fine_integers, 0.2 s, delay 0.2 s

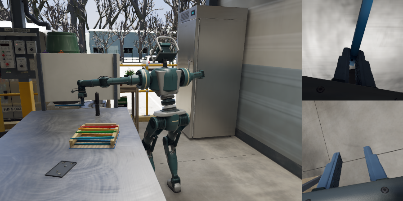R 536 -382 882, 48 5 -88, -28 -94 -21, 38. L 399 675 869, -1 -1 -100, 90 -44 0, 11. Base. Camera -1705 984 1387, 88 -43 -22, -44 -90 1
53572,-38219,88153,-28761,4945,-7135,3777,39866,67500,86916,26604,16601,-216,1065,0,0,0

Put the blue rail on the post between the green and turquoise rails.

52091,-30506,94782,-27269,2770,-7137,3777,39881,67503,87275,26612,16594,-218,30,-9,4,1
